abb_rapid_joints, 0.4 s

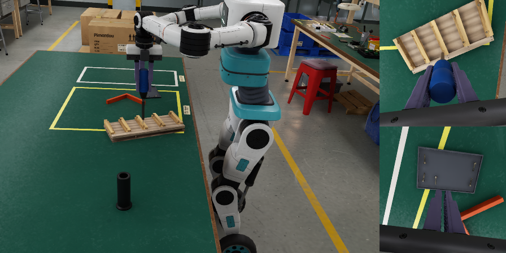R joints 70 43 -83 85 -101 80 -153, 509 -235 71, 0 7 -100, -26 96 7, 6. L joints 91 47 -90 105 -89 90 -22, 451 209 202, 0 0 -100, -99 -17 0, 35. Torso joints 390. Base. Camera 314 1519 724, -4 -89 -46, -100 0 7
T_ROB_R: MoveAbsJ [70.0,43.0,-82.7,85.2,-101.1,80.1,-153.4], vmax, fine, tool0;
T_ROB_R: g_MoveTo 5.9;
T_ROB_L: MoveAbsJ [91.2,47.0,-90.4,105.4,-89.1,90.2,-21.9], vmax, fine, tool0;
T_ROB_L: g_MoveTo 35.3;
Set_torso [389.7];
Set_base [0.0,0.0,0.0];

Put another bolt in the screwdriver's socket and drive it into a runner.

T_ROB_R: MoveAbsJ [69.4,42.0,-85.2,83.5,-104.5,79.3,-160.8], vmax, fine, tool0;
T_ROB_R: g_MoveTo 7.9;
T_ROB_L: MoveAbsJ [91.3,47.1,-90.3,105.5,-89.1,90.3,-21.8], vmax, fine, tool0;
T_ROB_L: g_MoveTo 0.2;
Set_base [-0.1,0.0,0.0];
